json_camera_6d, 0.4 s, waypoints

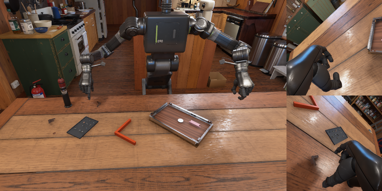R -339 -10 1076, -1 84 54, 4 54 -84, 59, tips 15 -6 125, 15 93 126, 6 44 74, -10 40 66, -21 39 60. L 504 8 901, 0 84 54, -5 -54 84, 19, tips 17 -23 106, 17 -71 107, 6 -44 74, -10 -40 66, -21 -39 59. Base. Camera 658, 0 -84 -54
{"right": {"position": [-0.339, -0.010, 1.076], "rotation": [0.999, -0.018, 0.040, 0.044, 0.539, -0.841], "gripper": 0.059, "thumb": [0.015, -0.006, 0.125], "index": [0.015, 0.093, 0.126], "middle": [0.006, 0.044, 0.074], "ring": [-0.010, 0.040, 0.066], "little": [-0.021, 0.039, 0.060]}, "left": {"position": [0.504, 0.008, 0.901], "rotation": [-0.999, 0.025, -0.042, -0.049, -0.541, 0.840], "gripper": 0.019, "thumb": [0.017, -0.023, 0.106], "index": [0.017, -0.071, 0.107], "middle": [0.006, -0.044, 0.074], "ring": [-0.010, -0.040, 0.066], "little": [-0.021, -0.039, 0.059]}, "base": [0.000, 0.000, 0.000]}

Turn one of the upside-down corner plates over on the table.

{"right": {"position": [-0.339, -0.011, 1.076], "rotation": [0.999, -0.018, 0.040, 0.044, 0.539, -0.841], "gripper": 0.035, "thumb": [0.015, 0.012, 0.125], "index": [0.015, 0.076, 0.125], "middle": [0.006, 0.044, 0.074], "ring": [-0.010, 0.041, 0.066], "little": [-0.021, 0.039, 0.060]}, "left": {"position": [0.505, 0.009, 0.901], "rotation": [-0.999, 0.024, -0.042, -0.049, -0.542, 0.839], "gripper": 0.019, "thumb": [0.017, -0.023, 0.106], "index": [0.017, -0.071, 0.107], "middle": [0.006, -0.043, 0.073], "ring": [-0.010, -0.041, 0.065], "little": [-0.021, -0.039, 0.059]}, "base": [0.000, 0.000, 0.000]}
